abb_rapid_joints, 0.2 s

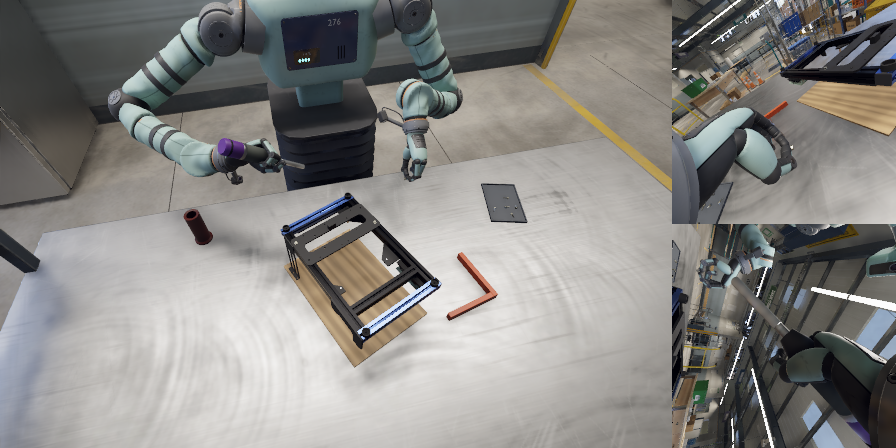R joints 15 66 -28 121 9 29 -16, 445 -159 276, 84 53 -13, -35 71 60, 0, tips 31 55 86, 17 28 62, 5 27 61. L joints 9 32 -25 141 39 -103 90, 387 156 129, 16 -26 -95, -98 -16 -12, 0, tips 15 -34 89, 16 -45 92, 6 -37 56. Torso joints 254. Base. Camera 993 -133 744, -63 10 -77, 20 98 -4
T_ROB_R: MoveAbsJ [14.8,65.9,-27.7,121.4,8.5,29.0,-15.9], vmax, fine, tool0;
T_ROB_R: g_MoveTo 0.0;
T_ROB_R: Set_thumb [30.8,54.7,85.6];
T_ROB_R: Set_index [16.6,28.2,61.9];
T_ROB_R: Set_middle [5.0,27.0,61.4];
T_ROB_L: MoveAbsJ [9.1,32.0,-25.0,140.7,38.7,-103.4,90.1], vmax, fine, tool0;
T_ROB_L: g_MoveTo 0.0;
T_ROB_L: Set_thumb [14.9,-34.3,89.4];
T_ROB_L: Set_index [15.7,-44.8,92.0];
T_ROB_L: Set_middle [5.6,-36.7,56.3];
Set_torso [254.3];
Set_base [0.0,0.0,0.0];

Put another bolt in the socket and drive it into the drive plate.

T_ROB_R: MoveAbsJ [16.6,71.4,-28.5,122.3,5.1,31.4,-16.3], vmax, fine, tool0;
T_ROB_R: Set_thumb [27.9,58.9,83.4];
T_ROB_R: Set_index [19.1,37.2,45.9];
T_ROB_R: Set_middle [4.0,39.1,46.4];
T_ROB_L: MoveAbsJ [6.5,40.5,-19.3,140.0,44.7,-97.9,84.1], vmax, fine, tool0;
T_ROB_L: g_MoveTo 0.5;
T_ROB_L: Set_thumb [16.0,-36.3,88.2];
T_ROB_L: Set_index [16.6,-42.0,90.0];
T_ROB_L: Set_middle [5.5,-36.7,55.6];
